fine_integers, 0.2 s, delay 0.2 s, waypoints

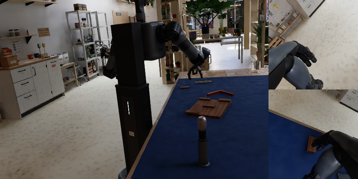R 571 -112 96, -13 -18 -98, -20 97 -15, 85, tips 17 -4 123, 28 97 125, 6 97 124, -13 40 66. L 335 545 104, 0 -1 -100, 9 -100 1, 46, tips 17 -15 124, 26 -78 125, 6 -78 125, -13 -40 67. Base. Camera -1265 -1074 576, 71 65 -25, 65 -75 -11
57095,-11207,9565,2878,-29671,2444,8489,1726,-409,12344,2819,9717,12458,560,9744,12436,-1311,4022,6649,33494,54540,10433,31327,1394,21,4602,1656,-1549,12365,2637,-7792,12453,560,-7809,12473,-1311,-4025,6660,0,0,0

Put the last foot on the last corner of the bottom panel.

54927,-4274,6460,6631,-30256,645,8537,1713,-432,12339,2838,9718,12456,560,9877,12460,-1335,4022,6540,33433,54481,10453,31329,1394,28,4602,1639,-1507,12392,2648,-7791,12501,560,-7805,12477,-1318,-4023,6633,22,-1,6
